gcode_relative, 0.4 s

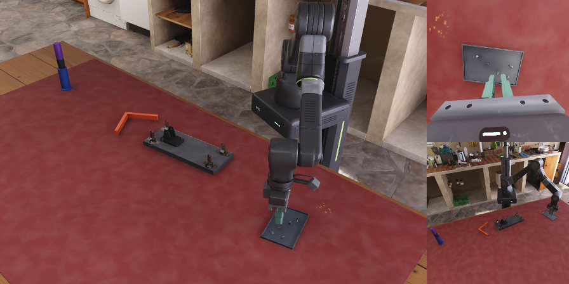R 464 465 47, -3 4 -100, 71 70 1, 13. Base. Camera 1079 1170 971, -40 -70 -59, -87 50 0

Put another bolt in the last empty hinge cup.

G91 G1 X10.9 Y-12.6 Z7.8 A15.0 B13.9 C0.9 S13.2
